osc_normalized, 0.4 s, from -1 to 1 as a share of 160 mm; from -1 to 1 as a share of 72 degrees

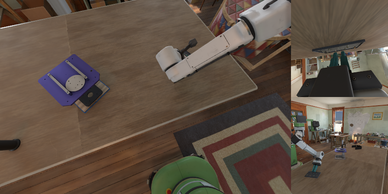R 803 -181 36, 27 -77 -58, 94 33 0, 12. Base. Head -20 68. Camera 495 176 500, 34 -13 -93, -34 -94 0

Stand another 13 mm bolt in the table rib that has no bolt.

[0.002, -0.003, -0.018, 0.000, 0.000, 0.000, 0.75, 0.000, 0.000, 0.000, 0.000, 0.000]
